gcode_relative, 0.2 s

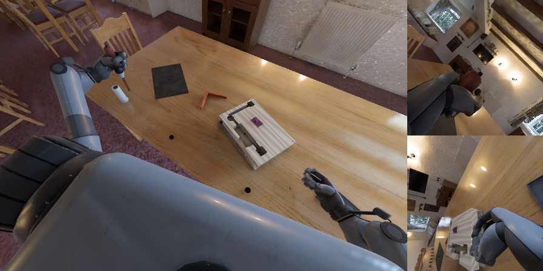R 358 -286 120, 35 94 1, 77 -29 -57, 0, tips 18 39 107, 24 50 109, 6 43 72, -13 41 64. L 512 508 284, 46 -89 -4, -89 -46 -3, 0, tips 38 -58 105, 24 -36 71, 6 -35 71, -12 -31 66. Base. Head 21 62. Camera 110 24 647, 44 17 -88, 36 -93 0

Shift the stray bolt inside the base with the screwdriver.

T2 G91 G1 X-6.8 Y-41.3 Z-0.9 A-0.3 B0.0 C-7.6 S0.0
M100 (base) 0.0 0.0 -0.1
